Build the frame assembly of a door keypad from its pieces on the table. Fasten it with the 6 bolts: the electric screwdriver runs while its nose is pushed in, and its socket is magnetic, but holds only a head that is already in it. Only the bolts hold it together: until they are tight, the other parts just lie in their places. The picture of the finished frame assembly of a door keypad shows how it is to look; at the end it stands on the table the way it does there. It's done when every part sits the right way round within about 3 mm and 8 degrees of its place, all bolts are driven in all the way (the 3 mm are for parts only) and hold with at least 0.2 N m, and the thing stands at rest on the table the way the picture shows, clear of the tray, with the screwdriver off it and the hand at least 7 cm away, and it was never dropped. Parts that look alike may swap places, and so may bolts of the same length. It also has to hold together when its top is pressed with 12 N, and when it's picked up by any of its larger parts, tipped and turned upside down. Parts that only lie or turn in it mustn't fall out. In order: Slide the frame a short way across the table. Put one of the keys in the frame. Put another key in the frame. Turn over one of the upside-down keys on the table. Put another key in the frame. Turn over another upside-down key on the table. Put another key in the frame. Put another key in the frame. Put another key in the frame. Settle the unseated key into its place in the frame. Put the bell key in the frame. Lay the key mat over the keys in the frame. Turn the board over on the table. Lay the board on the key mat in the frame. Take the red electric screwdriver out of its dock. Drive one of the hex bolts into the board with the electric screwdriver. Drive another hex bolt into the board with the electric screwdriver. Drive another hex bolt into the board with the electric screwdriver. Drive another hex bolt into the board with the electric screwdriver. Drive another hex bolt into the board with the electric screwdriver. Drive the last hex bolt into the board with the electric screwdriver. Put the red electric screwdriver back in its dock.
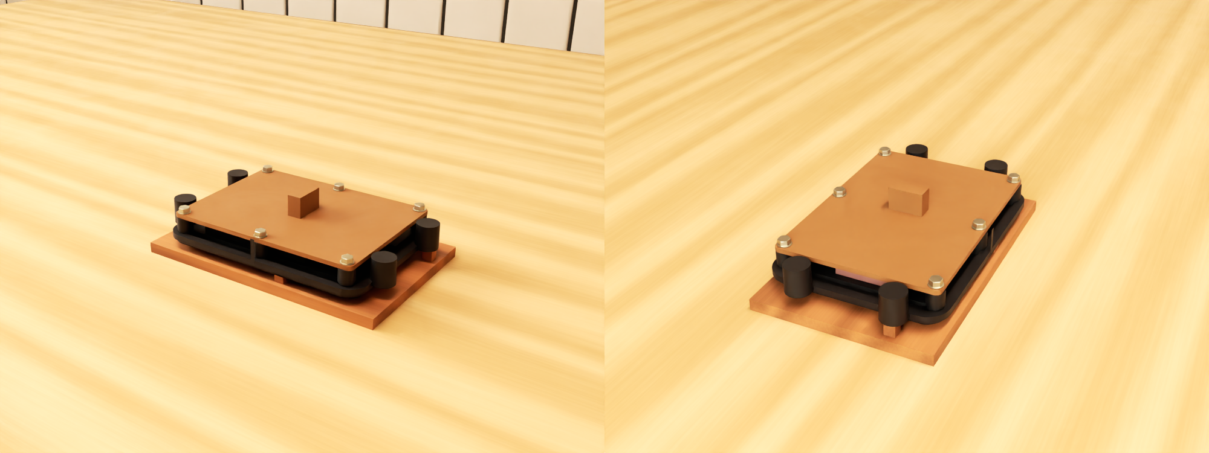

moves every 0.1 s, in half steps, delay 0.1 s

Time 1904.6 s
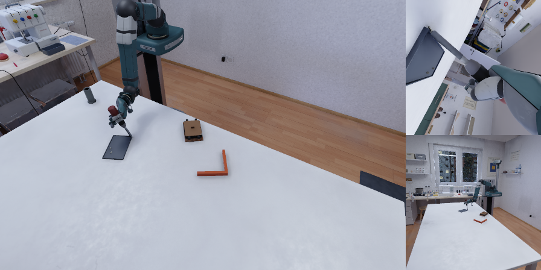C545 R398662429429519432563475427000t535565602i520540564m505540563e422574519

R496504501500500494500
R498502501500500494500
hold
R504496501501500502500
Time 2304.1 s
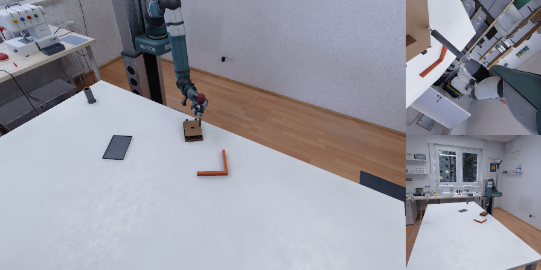C545 R498651437477500403597493477000t535565602i521540565m505540564e468568526

hold
R499498503
hold
R498500501i501509494
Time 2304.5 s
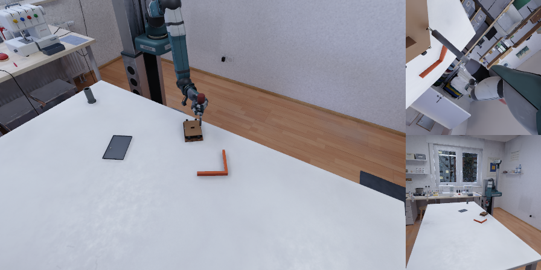C545 R498651438477500403597494477000t535565602i521540565m506540563e468567527

R497500499
hold
hold
R502500499
hold
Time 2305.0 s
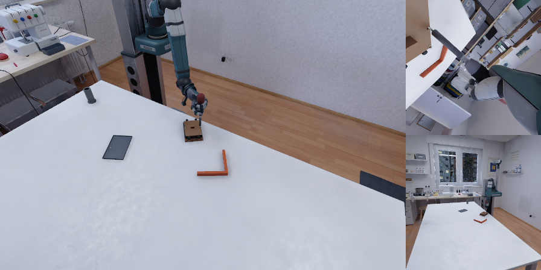C545 R497651437477500403597493477000t535565602i520540565m506540563e468567527

Rm500507496
hold
hold
hold
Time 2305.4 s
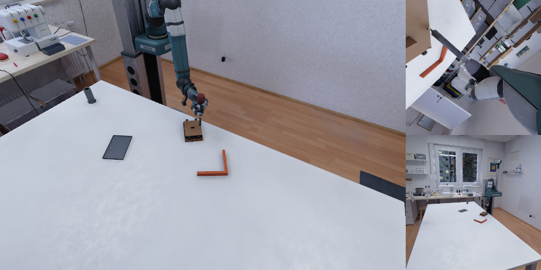C545 R498651437477500403597493477000t535565602i520540565m506540564e468567527

R500502500
hold
hold
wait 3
Rm500506495
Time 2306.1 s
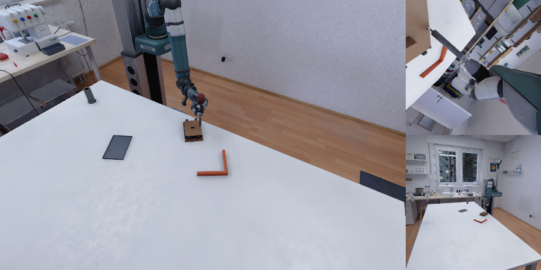C545 R498652437477501403597493477000t535565602i520540565m505540564e468567527

R500504500
hold
Ri501509494
hold
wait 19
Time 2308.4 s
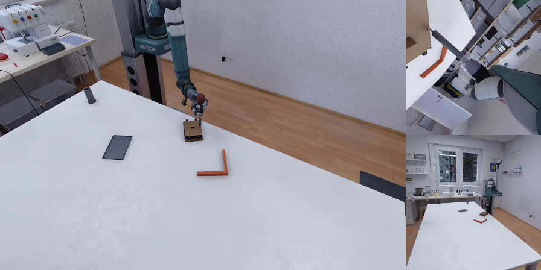C545 R498652437477501403597493477000t535565602i520540565m505540564e468568526

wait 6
R501500502
R501496502
R500494500
R498490501
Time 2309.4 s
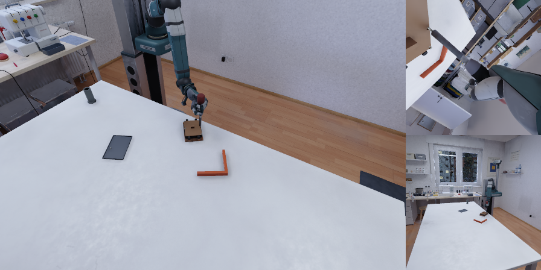C545 R498652437477501403597493477000t535565602i520540565m505540564e468567527

R498490501
hold
Ri501509493
hold
hold
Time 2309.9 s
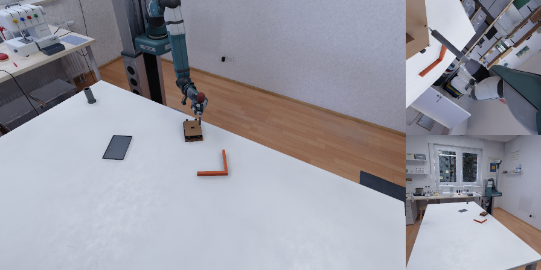C545 R497650437477500403597494477000t535565602i520540565m505540564e467566527

hold
Ri501509494
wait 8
Ri502509494
hold
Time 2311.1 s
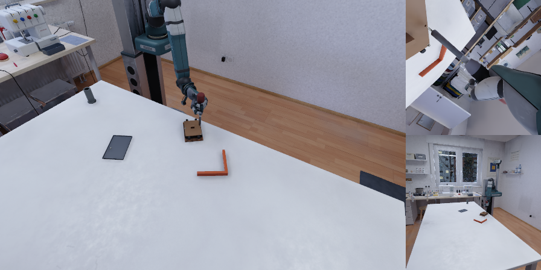C545 R497650437477500403597493477000t535565602i520540564m505540563e467566527

hold
hold
hold
Ri501509494
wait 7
R499500498
R499504498m500507496
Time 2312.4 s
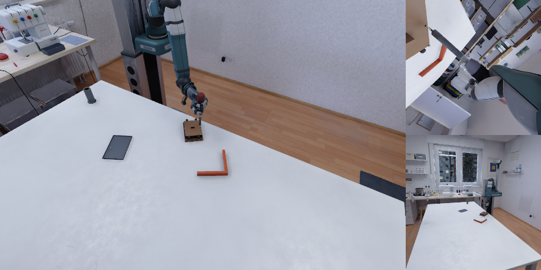C545 R497650437477500403597493477000t535565602i521540565m505540563e467566527

R499504498
R501502497
Ri501509494
R501500502
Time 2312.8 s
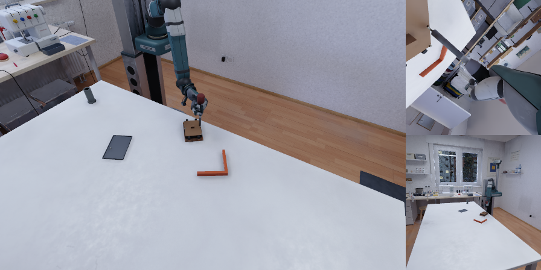C545 R497651437477500403597493477000t535565602i521540565m505540564e468567526

hold
R499500504
R497498503
R496498501
